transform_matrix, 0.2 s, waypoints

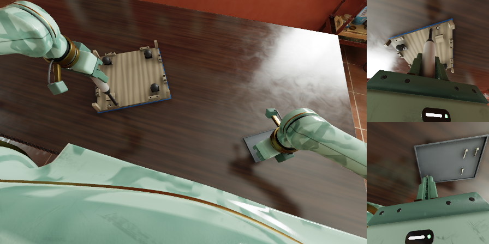R 345 -194 794, 0 0 -100, 63 -78 0, 3. L 389 373 935, 32 1 -95, -1 100 0, 30. Base. Camera 137 18 1321, 42 13 -90, 29 -96 0
right matrix: 0.775 0.632 -0.001 0.345 0.632 -0.775 0.004 -0.194 0.001 -0.004 -1.000 0.794; gripper: 0.003
left matrix: -0.948 -0.007 0.319 0.389 -0.006 1.000 0.006 0.373 -0.319 0.004 -0.948 0.935; gripper: 0.030
base: 0.000 0.000 0.000

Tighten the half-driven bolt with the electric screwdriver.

right matrix: 0.775 0.632 -0.001 0.345 0.632 -0.775 0.003 -0.194 0.001 -0.003 -1.000 0.794; gripper: 0.005
left matrix: -0.950 -0.006 0.311 0.389 -0.005 1.000 0.004 0.374 -0.311 0.003 -0.950 0.932; gripper: 0.000
